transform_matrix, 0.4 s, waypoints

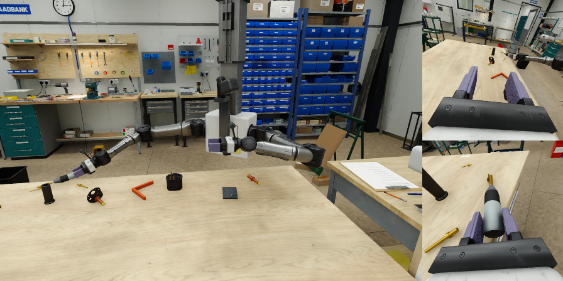R 646 -734 43, 84 -43 -33, -46 -89 -1, 37. L 512 113 311, 50 -87 1, -87 -50 0, 56. Base. Camera 1467 603 689, -84 -43 -32, -45 89 -1
right matrix: 0.290 -0.460 0.839 0.646 -0.157 -0.888 -0.433 -0.734 0.944 -0.006 -0.330 0.043; gripper: 0.037
left matrix: -0.005 -0.867 0.499 0.512 0.003 -0.499 -0.867 0.113 1.000 -0.003 0.006 0.311; gripper: 0.056
base: 0.000 0.000 0.000

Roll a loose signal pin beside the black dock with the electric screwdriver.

right matrix: 0.283 -0.460 0.842 0.651 -0.153 -0.888 -0.433 -0.724 0.947 -0.006 -0.322 0.045; gripper: 0.000
left matrix: -0.006 -0.867 0.499 0.513 0.004 -0.499 -0.867 0.112 1.000 -0.003 0.006 0.311
